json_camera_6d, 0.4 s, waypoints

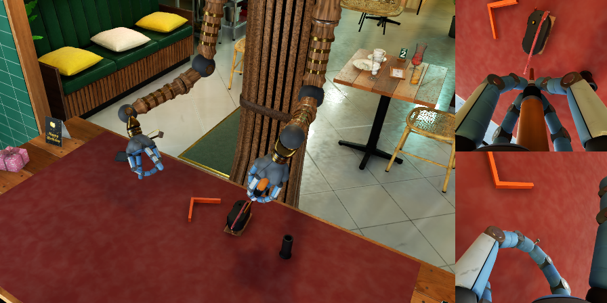R -329 100 1770, 36 93 -2, -81 30 -51, 0, tips 0 -7 162, 137 0 165, 0 8 162, -140 0 163. L 107 155 1519, -38 72 58, 71 -18 68, 25, tips 0 24 178, 22 0 178, 0 -21 178, -23 0 178. Base. Camera 1267, 4 -81 -58
{"right": {"position": [-0.329, 0.100, 1.770], "rotation": [0.470, -0.198, -0.860, -0.805, 0.302, -0.510], "gripper": 0.000, "thumb": [0.000, -0.007, 0.162], "index": [0.137, 0.000, 0.165], "middle": [0.000, 0.008, 0.162], "ring": [-0.140, 0.000, 0.163]}, "left": {"position": [0.107, 0.155, 1.519], "rotation": [-0.593, -0.671, 0.445, 0.712, -0.179, 0.679], "gripper": 0.025, "thumb": [0.000, 0.024, 0.178], "index": [0.022, 0.000, 0.178], "middle": [0.000, -0.021, 0.178], "ring": [-0.023, 0.000, 0.178]}, "base": [0.000, 0.000, 0.000]}

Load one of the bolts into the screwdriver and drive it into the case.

{"right": {"position": [-0.285, 0.121, 1.709], "rotation": [0.626, -0.412, -0.662, -0.585, 0.313, -0.748], "gripper": 0.000, "thumb": [0.000, -0.006, 0.162], "index": [0.136, 0.000, 0.165], "middle": [0.000, 0.007, 0.162], "ring": [-0.141, 0.000, 0.163]}, "left": {"position": [0.024, 0.110, 1.542], "rotation": [-0.423, -0.813, 0.401, 0.695, -0.008, 0.719], "gripper": 0.010, "thumb": [0.002, -0.002, 0.161], "index": [-0.007, -0.002, 0.160], "middle": [-0.001, 0.019, 0.147], "ring": [0.011, 0.002, 0.155]}, "base": [0.000, 0.000, 0.000]}
